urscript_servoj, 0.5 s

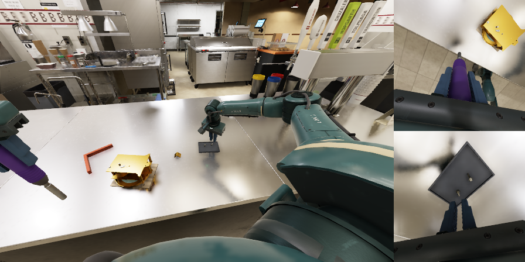R joints 85 61 -103 84 -101 72 -88, 502 -428 45, 7 -15 -99, 91 42 0, 11. L joints 109 38 -88 95 -73 102 49, 458 166 305, 0 0 -100, -17 -99 0, 30. Torso joints 345. Base. Head -34 38. Camera 101 -48 526, 65 -44 -62, -56 -83 0
servoj([1.4793, 1.0640, -1.7918, 1.4635, -1.7625, 1.2652, -1.5445]) # right
rq_move(230) # right
servoj([1.9083, 0.6678, -1.5378, 1.6612, -1.2780, 1.7838, 0.8625]) # left
rq_move(186) # left
set_torso([0.345])
set_base([0.000, 0.000, 0.0000])
set_head([-0.5938, 0.6626])

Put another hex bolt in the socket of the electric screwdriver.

servoj([1.4796, 1.0651, -1.7918, 1.4650, -1.7629, 1.2647, -1.5437]) # right
servoj([1.9168, 0.6882, -1.5315, 1.6833, -1.2650, 1.7978, 0.8681]) # left
rq_move(221) # left
set_head([-0.5911, 0.6626])
